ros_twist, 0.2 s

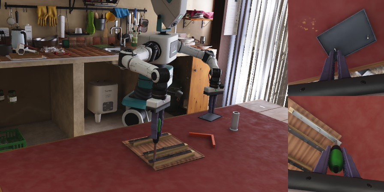R 264 -755 158, 0 -2 -100, -23 -97 2, 30. L 419 57 26, 0 0 -100, -70 -71 0, 8. Base. Camera 569 -1942 702, -28 91 -29, 95 31 5

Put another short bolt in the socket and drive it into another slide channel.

right_twist: {linear: {x: 0.000, y: 0.000, z: 0.000}, angular: {x: 0.00, y: 0.00, z: 0.00}}
right_gripper: {position: 0.020}
left_twist: {linear: {x: -0.005, y: 0.000, z: -0.012}, angular: {x: -0.01, y: 0.00, z: 0.20}}
left_gripper: {position: 0.009}
cmd_vel: {linear: {x: 0.000, y: 0.000}, angular: {z: 0.00}}
